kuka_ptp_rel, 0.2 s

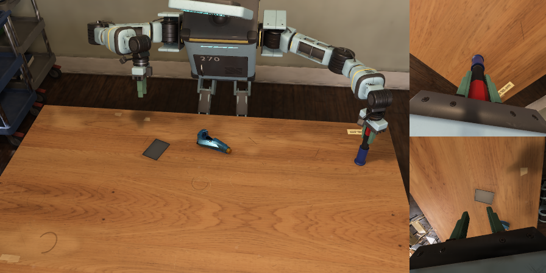R joints 144 66 -93 124 -88 90 -31, 466 -301 1032, 34 0 -94, -94 2 -34, 40. L joints 112 65 -72 51 81 -96 -74, 523 651 903, 0 0 -100, -86 -51 0, 28. Torso joints 369. Base. Camera 1875 181 2157, -72 -11 -69, -12 99 -3

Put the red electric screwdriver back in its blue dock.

L: PTP_REL {A1 -0.01, A2 -0.16, A3 -0.23, A4 0.15, A5 -0.37, A6 -0.31, A7 0.29}
L: GRIP(49.6)
